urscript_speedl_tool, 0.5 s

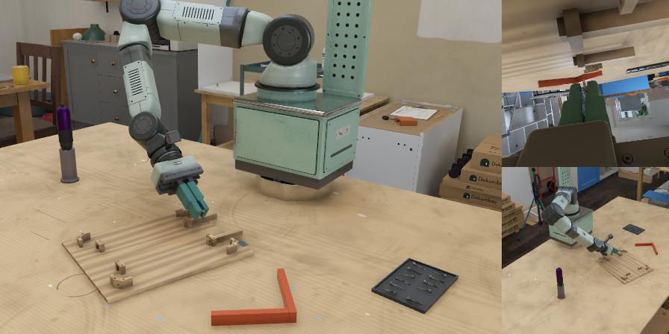R -96 420 945, 54 55 -63, 76 -1 65, 6. Camera 485, 1 33 95, 100 -2 0

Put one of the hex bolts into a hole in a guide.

speedl(in_tool([-0.010, -0.003, 0.038, 0.01, -0.01, 0.03]), a=5)
rq_move(255)
